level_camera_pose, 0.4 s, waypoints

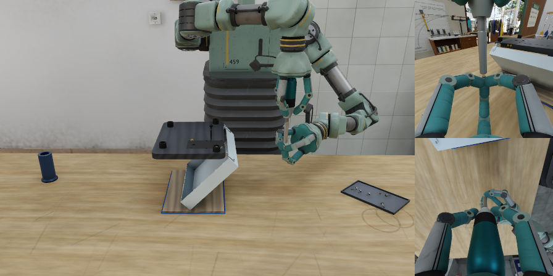R 209 268 868, 3 100 -1, 63 -1 78, 23, tips 0 -19 146, 21 10 146, -13 9 146. L 202 384 868, -73 6 -68, -62 -48 62, 0, tips 0 8 133, 6 -3 131, -6 -3 132. Base. Camera 515, 0 37 93, 100 1 0
R552567467503600499563499578023t500500500i500500500m500500500 L550596467427506432438452562000t500500500i500500500m500500500 B500500500

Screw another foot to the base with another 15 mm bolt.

R552567467503600501542498591008t500525485i467481477m530483475 Lt500494495i495503497m506502496
